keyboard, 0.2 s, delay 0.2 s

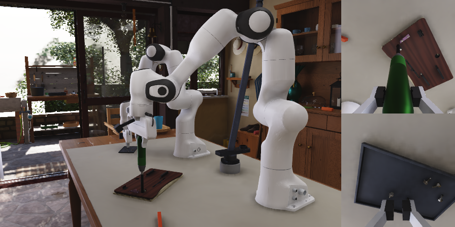R -282 457 1841, -1 100 0, 26 0 -97, 11. L -117 268 1110, -3 100 0, -49 -1 87, 33. Camera 487, 0 14 99, 100 1 0

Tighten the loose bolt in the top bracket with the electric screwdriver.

R> q8 L> x33
